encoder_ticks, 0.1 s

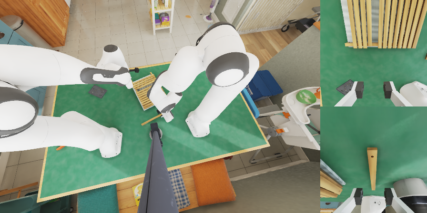R joints 32 9 41 160 135 11 11, 151 -69 59, -12 41 -90, -96 -28 0, 37. L joints 47 -13 -14 152 -4 40 -37, 403 132 214, 0 -1 -100, -96 -28 0, 34. Camera -105 -11 887, 35 -7 -93, -21 -98 0
2416,2151,2520,3868,3588,2176,2175,37,2578,1900,1894,3782,2002,2502,1622,34

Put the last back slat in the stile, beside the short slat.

2470,2210,2441,3839,3683,2181,2042,37,2578,1900,1894,3783,2002,2502,1622,34
